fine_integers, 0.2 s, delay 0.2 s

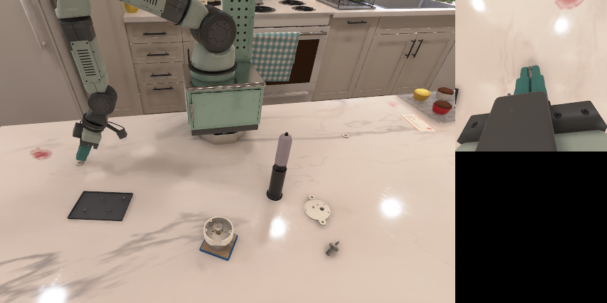R 114 -487 31, 5 -52 -85, -98 -18 6, 6. Camera 847 -150 596, -76 16 -63, 19 98 2
11409,-48716,3117,20916,-17061,5324,611

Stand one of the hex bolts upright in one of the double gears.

11471,-48749,2574,20913,-17066,5326,0
